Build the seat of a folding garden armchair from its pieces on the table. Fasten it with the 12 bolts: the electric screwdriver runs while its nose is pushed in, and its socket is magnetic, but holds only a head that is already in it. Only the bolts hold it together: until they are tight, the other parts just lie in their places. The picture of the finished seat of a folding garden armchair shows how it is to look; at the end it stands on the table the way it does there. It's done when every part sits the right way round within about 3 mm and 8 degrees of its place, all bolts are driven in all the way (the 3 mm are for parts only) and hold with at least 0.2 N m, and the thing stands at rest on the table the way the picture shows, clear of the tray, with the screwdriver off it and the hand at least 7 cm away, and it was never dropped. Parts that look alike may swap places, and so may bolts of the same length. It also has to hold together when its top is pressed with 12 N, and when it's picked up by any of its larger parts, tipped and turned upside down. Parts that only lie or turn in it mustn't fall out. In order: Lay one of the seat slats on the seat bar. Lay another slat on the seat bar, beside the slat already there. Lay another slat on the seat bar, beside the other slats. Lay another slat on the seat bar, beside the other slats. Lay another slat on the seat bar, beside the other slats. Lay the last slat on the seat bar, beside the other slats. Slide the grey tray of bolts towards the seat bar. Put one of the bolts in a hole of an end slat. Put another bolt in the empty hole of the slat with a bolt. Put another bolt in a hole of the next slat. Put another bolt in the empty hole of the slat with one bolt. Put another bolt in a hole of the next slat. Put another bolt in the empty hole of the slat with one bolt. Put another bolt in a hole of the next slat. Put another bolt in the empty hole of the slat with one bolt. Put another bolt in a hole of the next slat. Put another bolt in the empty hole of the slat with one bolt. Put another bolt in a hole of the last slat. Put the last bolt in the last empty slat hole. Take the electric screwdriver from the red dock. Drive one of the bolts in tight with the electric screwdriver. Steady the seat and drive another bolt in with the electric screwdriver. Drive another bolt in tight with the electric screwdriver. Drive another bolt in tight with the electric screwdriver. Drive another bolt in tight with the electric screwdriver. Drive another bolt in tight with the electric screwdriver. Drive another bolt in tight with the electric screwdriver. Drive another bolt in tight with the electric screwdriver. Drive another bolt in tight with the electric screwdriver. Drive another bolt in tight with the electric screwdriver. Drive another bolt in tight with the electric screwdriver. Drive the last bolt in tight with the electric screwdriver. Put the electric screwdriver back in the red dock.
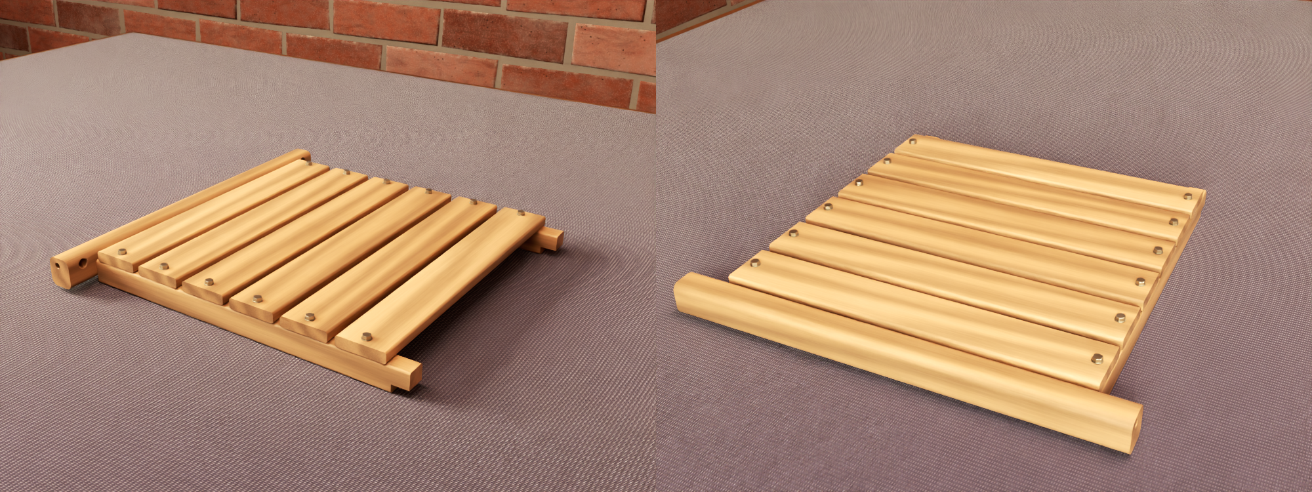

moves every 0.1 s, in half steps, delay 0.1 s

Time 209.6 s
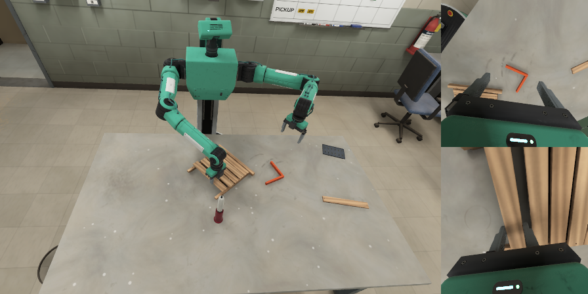C546 R513771445499600500573501569037e443690501 L618719490500600499566500425106e656682574

R499508502
R497506501
R497508501
R497510501
R498508504
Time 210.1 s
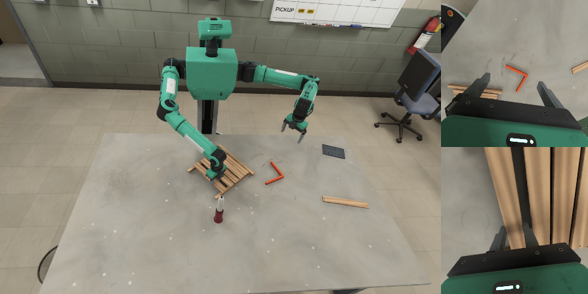C546 R513774445499600500573501568037e444692501 L618719490500600499566500425106e656682574

R499498502
hold
hold
R496498503
hold
hold
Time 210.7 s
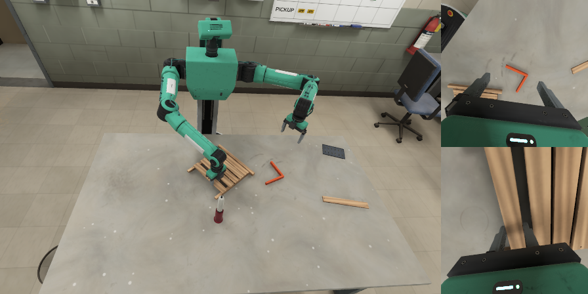C546 R513774444499600500573501568037e444692501 L618720490500600499566500425106e656682574

R498498504500500500514
R498498504498500499511
hold
hold
hold
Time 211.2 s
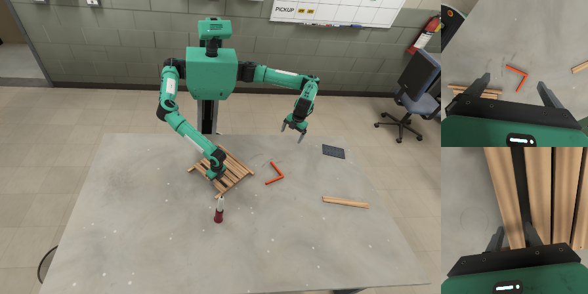C546 R513774445499600499573501568048e444691501 L618719490500600499566500425106e656682574

R499494502
R499490502
R497482501
R496474503
R496470503500496500500
R495468502500488500500
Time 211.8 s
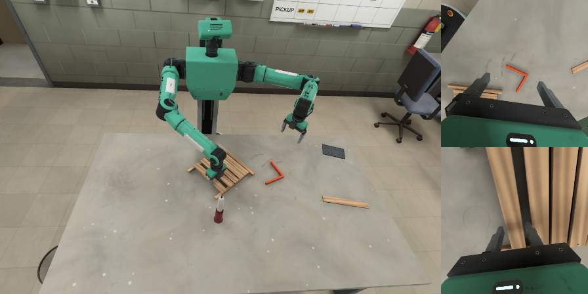C546 R513770445499600499573501568048e443689501 L618720490500600499566500425106e656682574

R489474504501474498500
R485482503501460498500
R480490503500446500500
R479496505500436500522
R478500507500432500500
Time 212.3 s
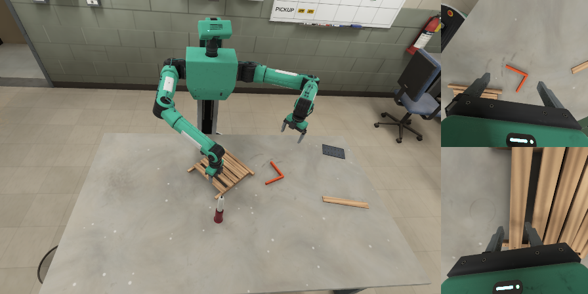C546 R509766445500600500545500589049e438687501 L618719490500600499566500425106e656682574

R476500508500430500500
R476500508500430500500
R476500508500430500500
R477498506501430498500
R477498506501432498500
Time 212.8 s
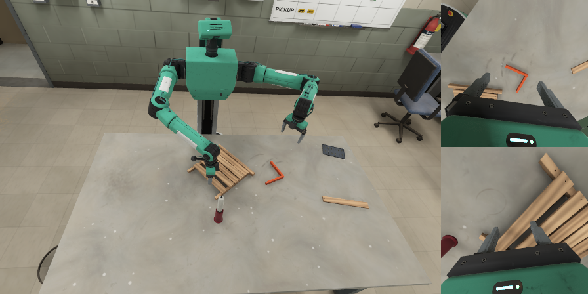C546 R504766446500600500481500598070e431688501 L618719490500600499566500425106e656682574

R477498506500436500500
R479500505500442500500
R483500503500456500500
R489500504500472500500
R494498504500484500500
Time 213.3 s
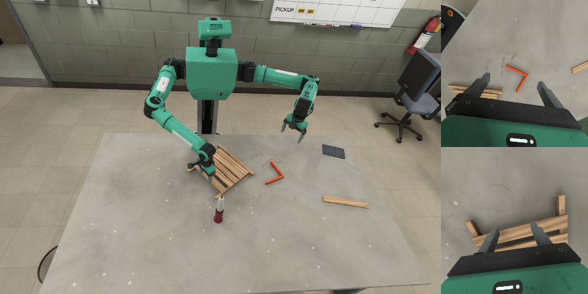C546 R499766447500600500434500575070e426688502 L618719490500600499566500425106e656682574

hold
hold
hold
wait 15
R497498501500500500536
R499504502
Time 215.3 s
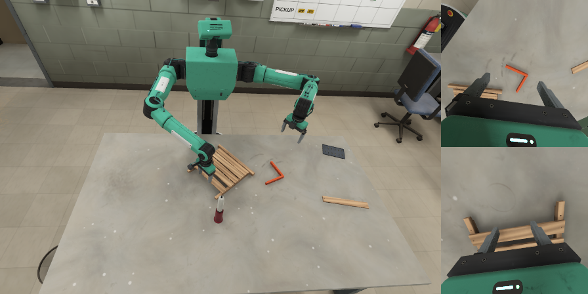C546 R498766447500600501432499573080e426688502 L618719490500600499566500425106e656682574

R500514500
R500524500
R500528500
R500526500497500501500e516510499
R501522503 Le498500495
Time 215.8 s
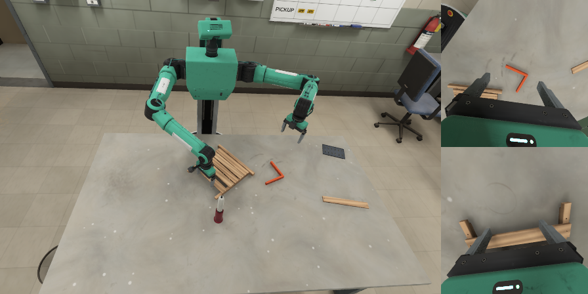C546 R499773447499600500432500573106e428691502 L618719490500600499566500425106e656681574

R504512506
R504506509
R505496507
R504500509
R506500510
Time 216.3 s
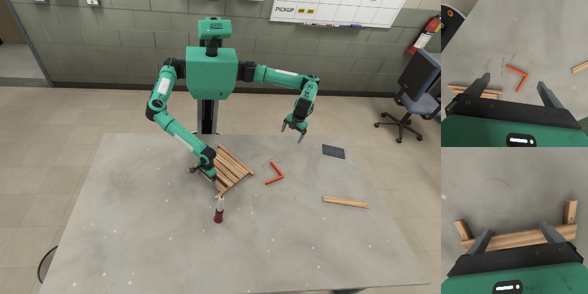C546 R500775448499600500432500573106e429692502 L618719490500600499566500425106e656682574

R506498510
R504496509
R503496508
R502496505
R500498504
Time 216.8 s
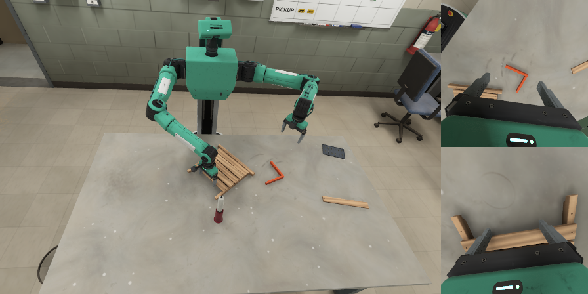C546 R502775450499600500432500573106e429692502 L618719490500600499566500425106e656682574

hold
hold
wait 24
R499494502
R497488501
R496480500
